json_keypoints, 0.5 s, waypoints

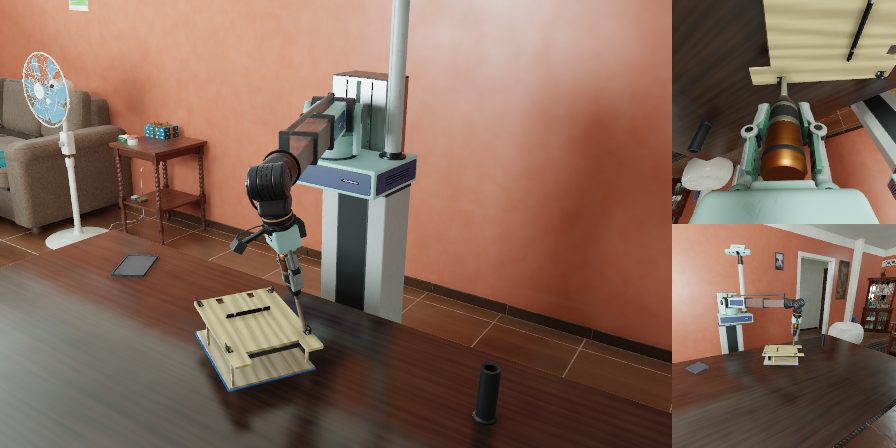R 766 389 222, -24 7 -97, -48 -88 6, 34. Base. Camera 1729 1131 792, -78 -52 -35, -56 83 3
{"arm": {"points": [794.6, 380.6, 338.8, 779.0, 412.3, 220.9, 753.3, 364.7, 224.0]}, "base": [0.0, 0.0, 0.000]}

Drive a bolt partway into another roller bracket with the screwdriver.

{"arm": {"points": [784.4, 383.4, 340.9, 765.2, 398.7, 223.0, 755.6, 381.1, 224.0]}}
